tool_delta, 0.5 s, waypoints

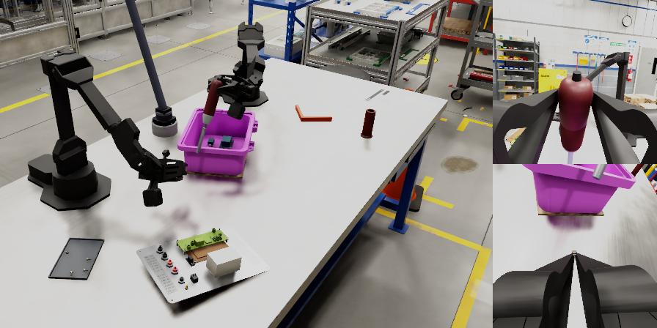R -176 772 1183, 45 68 58, 89 -32 -32, 2. L -78 539 1325, -62 -18 -76, -77 0 63, 35. Camera 852, 2 52 86, 100 -3 0

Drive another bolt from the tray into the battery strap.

R556514537503517548498 L500500500500500500490
